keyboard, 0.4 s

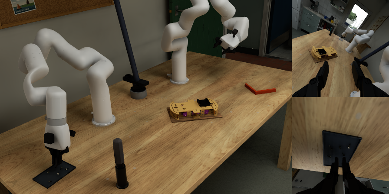R -406 750 1019, -11 96 -24, 91 0 -42, 9. L 409 556 1758, -68 9 -73, -67 -50 55, 56. Camera 815, -3 44 90, 100 6 0

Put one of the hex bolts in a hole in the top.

R> d1 f6
